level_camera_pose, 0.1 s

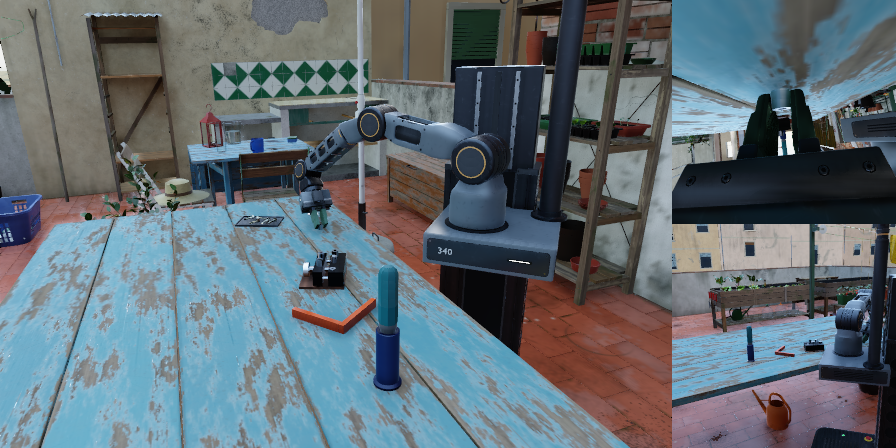R -62 487 1437, 22 76 -61, 94 -1 33, 16. Base. Camera 1277, -1 32 95, 100 3 0
R484622609522576439594499533016 B500500500

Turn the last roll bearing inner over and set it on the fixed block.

R485613607520579442594501534009
